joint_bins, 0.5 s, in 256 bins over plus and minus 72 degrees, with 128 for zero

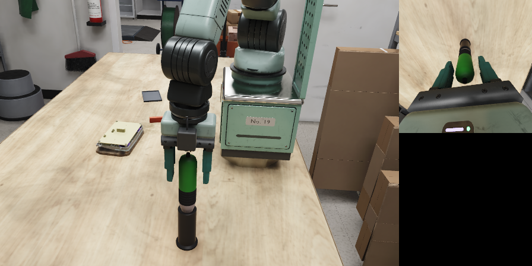R joints -72 36 -3 109 3 34 -23, 159 402 184, 0 1 -100, -100 0 0, 58. Camera 110 936 563, 5 -88 -47, -100 -7 3

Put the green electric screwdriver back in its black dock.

128 115 128 125 126 144 129 158
